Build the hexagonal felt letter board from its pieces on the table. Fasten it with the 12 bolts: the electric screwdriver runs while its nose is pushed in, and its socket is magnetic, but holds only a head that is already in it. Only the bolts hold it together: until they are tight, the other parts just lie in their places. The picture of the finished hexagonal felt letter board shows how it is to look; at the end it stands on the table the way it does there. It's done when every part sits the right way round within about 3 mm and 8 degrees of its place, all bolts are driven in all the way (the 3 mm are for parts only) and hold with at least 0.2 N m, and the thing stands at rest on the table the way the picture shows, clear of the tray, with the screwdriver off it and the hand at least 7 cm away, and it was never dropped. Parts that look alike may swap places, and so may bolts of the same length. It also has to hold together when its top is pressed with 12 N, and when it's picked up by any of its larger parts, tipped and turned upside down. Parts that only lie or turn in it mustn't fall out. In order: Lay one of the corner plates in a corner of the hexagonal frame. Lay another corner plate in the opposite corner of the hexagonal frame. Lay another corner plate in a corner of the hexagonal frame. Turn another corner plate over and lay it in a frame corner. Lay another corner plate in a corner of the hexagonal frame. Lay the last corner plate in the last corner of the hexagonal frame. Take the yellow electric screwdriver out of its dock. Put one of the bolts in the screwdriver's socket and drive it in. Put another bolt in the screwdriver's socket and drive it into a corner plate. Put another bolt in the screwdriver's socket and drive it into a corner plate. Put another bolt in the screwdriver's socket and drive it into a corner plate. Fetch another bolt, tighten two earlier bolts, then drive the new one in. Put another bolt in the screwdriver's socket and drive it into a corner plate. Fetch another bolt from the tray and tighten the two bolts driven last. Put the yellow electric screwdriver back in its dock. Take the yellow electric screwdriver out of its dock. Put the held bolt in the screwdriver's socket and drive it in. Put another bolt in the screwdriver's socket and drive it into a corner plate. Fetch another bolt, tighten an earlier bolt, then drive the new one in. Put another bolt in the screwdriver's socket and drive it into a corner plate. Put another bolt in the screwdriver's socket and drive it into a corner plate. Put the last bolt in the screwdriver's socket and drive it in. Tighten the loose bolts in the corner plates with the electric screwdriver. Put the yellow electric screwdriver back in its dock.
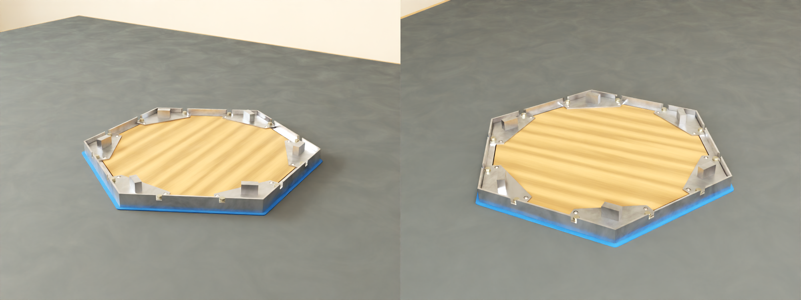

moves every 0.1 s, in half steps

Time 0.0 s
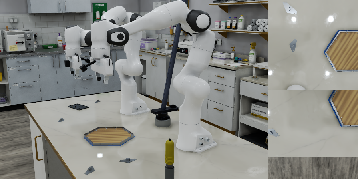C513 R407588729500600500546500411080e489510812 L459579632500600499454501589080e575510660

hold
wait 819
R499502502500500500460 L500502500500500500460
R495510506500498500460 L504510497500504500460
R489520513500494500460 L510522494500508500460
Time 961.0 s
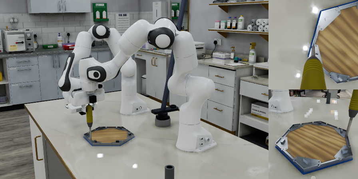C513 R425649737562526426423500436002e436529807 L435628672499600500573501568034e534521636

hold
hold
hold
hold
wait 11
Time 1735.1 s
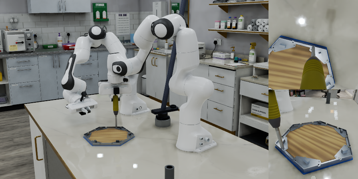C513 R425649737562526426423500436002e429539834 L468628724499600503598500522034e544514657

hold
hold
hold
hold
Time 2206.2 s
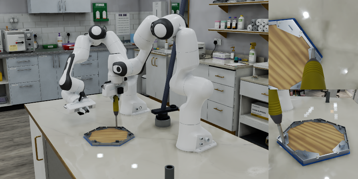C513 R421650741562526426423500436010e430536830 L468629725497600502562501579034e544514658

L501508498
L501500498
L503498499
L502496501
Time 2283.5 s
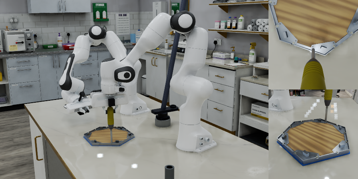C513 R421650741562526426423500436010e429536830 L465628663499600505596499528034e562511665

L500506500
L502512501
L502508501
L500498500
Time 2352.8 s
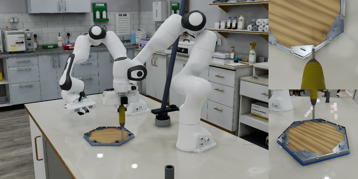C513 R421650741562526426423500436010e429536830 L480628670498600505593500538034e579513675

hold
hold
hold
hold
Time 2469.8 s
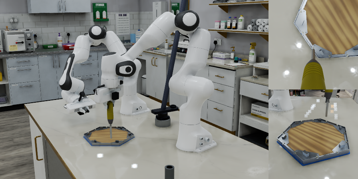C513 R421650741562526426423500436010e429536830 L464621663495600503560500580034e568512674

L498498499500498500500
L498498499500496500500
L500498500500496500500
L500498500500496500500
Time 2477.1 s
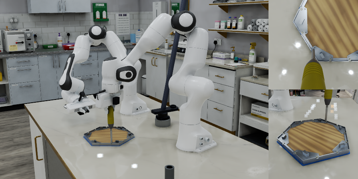C513 R421650741562526426423500436010e430536830 L464628662495600503556500583034e564511671

L500502500
L500502500
hold
L500502500
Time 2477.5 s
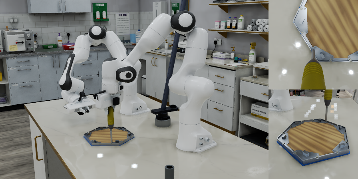C513 R421650741562526426423500436010e430536830 L464628662495600503556500583034e563511670

hold
L500500500502500501500
hold
hold
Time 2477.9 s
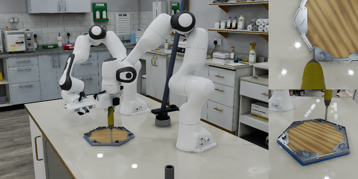C513 R421650741562526426423500436010e429536830 L464628662495600503556500583034e563511670

hold
hold
hold
hold
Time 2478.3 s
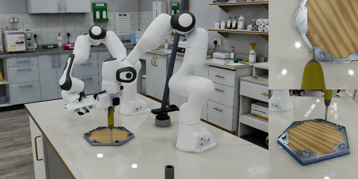C513 R421650741562526426423500436010e429536830 L464628662495600503556500583034e563511670

hold
hold
hold
hold
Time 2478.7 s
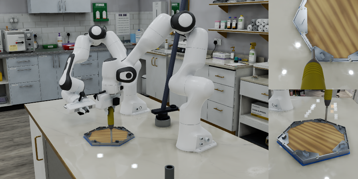C513 R421650741562526426423500436010e429536830 L464628662495600503556500583034e563511670

hold
hold
hold
hold
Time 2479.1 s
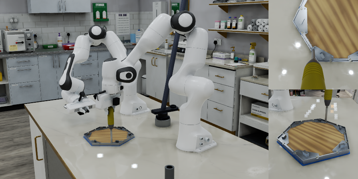C513 R421650741562526426423500436010e430536830 L464628662495600503556500583034e563511670

hold
hold
hold
hold
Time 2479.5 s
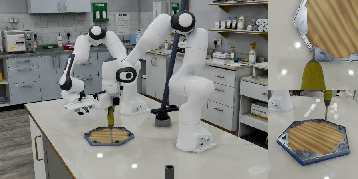C513 R421650741562526426423500436010e430536830 L464628662495600503556500583034e563511670

hold
hold
hold
hold
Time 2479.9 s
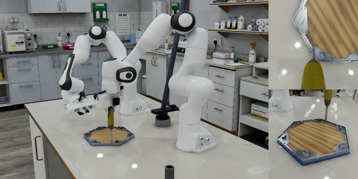C513 R421650741562526426423500436010e430536830 L464628662495600503556500583034e563511670

hold
hold
hold
hold
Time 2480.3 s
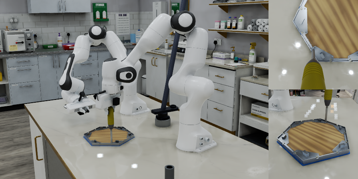C513 R421650741562526426423500436010e429536830 L464628662495600503556500583034e563511670

hold
hold
hold
hold
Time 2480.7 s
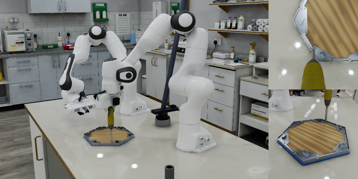C513 R421650741562526426423500436010e429536830 L464628662495600503556500583034e563511670

hold
hold
hold
hold
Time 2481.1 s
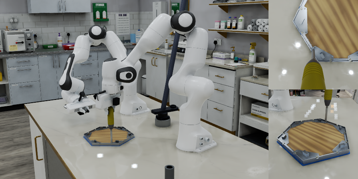C513 R421650741562526426423500436010e430536830 L464628662495600503556500583034e563511670

hold
hold
hold
hold
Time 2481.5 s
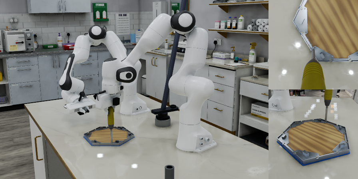C513 R421650741562526426423500436010e429536830 L464628662495600503556500583034e563511670

hold
hold
hold
hold
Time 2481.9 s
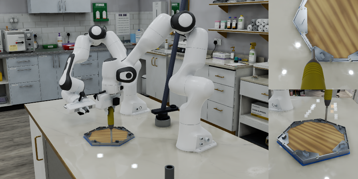C513 R421650741562526426423500436010e429536830 L464628662495600503556500583034e563511670

hold
hold
hold
hold
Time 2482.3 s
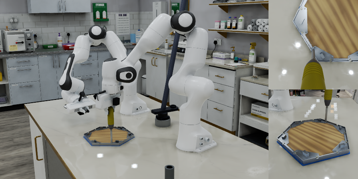C513 R421650741562526426423500436010e429536830 L464628662495600503556500583034e563511670

hold
L499508502
L499512502
L500506500
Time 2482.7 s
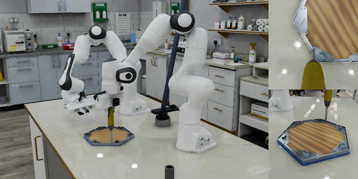C513 R421650741562526426423500436010e430536830 L464629663495600503556501583034e562511669

L500496500e503502508
L500496500
L500498500
hold
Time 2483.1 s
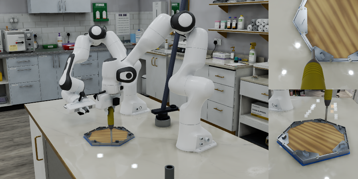C513 R421650741562526426423500436010e430536830 L464628662495600503556500583034e563512671

hold
hold
hold
hold
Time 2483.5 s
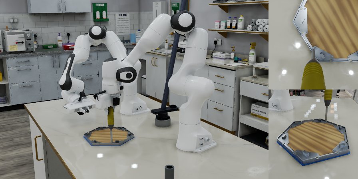C513 R421650741562526426423500436010e429536830 L464628662495600503556500583034e563512671

hold
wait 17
L500502500
L500510500
hold
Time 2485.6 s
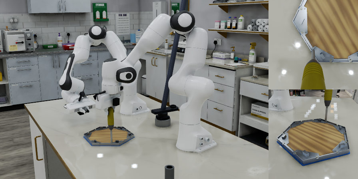C513 R421650741562526426423500436010e430536830 L464629662495600503556500583033e563511670

L502502501
L501496503
L501498503
L500498500
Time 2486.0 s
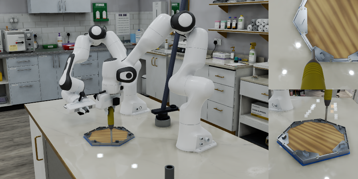C513 R421650741562526426423500436010e430536830 L464628663495600503556501583034e563512671

hold
hold
hold
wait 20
L499504502
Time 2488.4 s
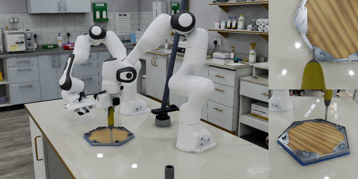C513 R421650741562526426423500436010e430536830 L464628662495600503556500583034e563512671

L499512502
L500510500
L500500500
L502496501
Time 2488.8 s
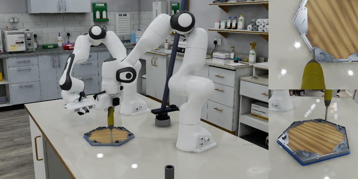C513 R421650741562526426423500436010e430536830 L464628662495600503555500583034e563511670

L502498501
hold
hold
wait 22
L499508502
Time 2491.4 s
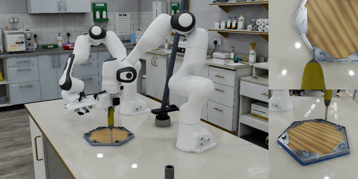C513 R421650741562526426423500436010e430536830 L464628662495600503556501583034e563511671

L499512502
L500506500
L502496501
L502496501
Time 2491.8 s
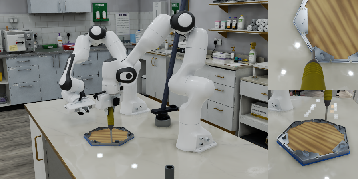C513 R421650741562526426423500436010e430536830 L464628662495600503555500583034e563511671

hold
L500498500
hold
hold
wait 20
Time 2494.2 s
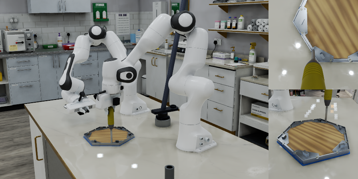C513 R421650741562526426423500436010e430536830 L464628662495600503556501583034e564511671

L500504500
L500512500
hold
L500500500
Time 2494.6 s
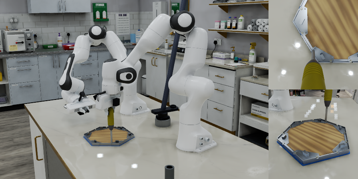C513 R421650741562526426423500436010e430536830 L464629662495600503555500584034e563511670

L501496503
L502498501
hold
hold
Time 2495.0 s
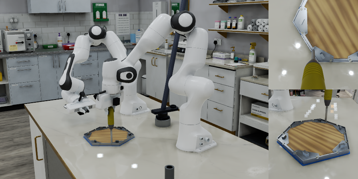C513 R421650741562526426423500436010e429536830 L464628662495600503556501583034e563511671

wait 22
L500502500
L500506500
L500510500
L500512500
